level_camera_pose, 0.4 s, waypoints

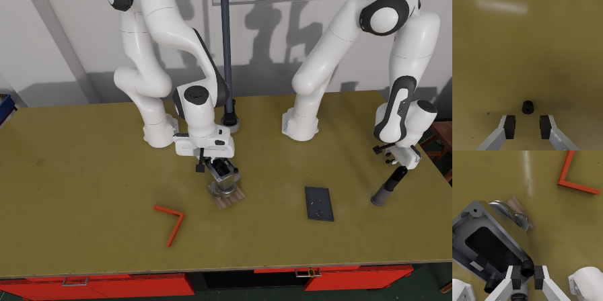R -99 669 563, 0 100 0, -100 0 10, 15. L 693 848 697, 0 100 0, -14 0 99, 30. Camera 884, -3 74 67, 100 4 0
R475667391500600500400500510015 L673712424500600500486500599030

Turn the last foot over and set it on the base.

R475668391500600500400500510000 L673716424500600500486500599030
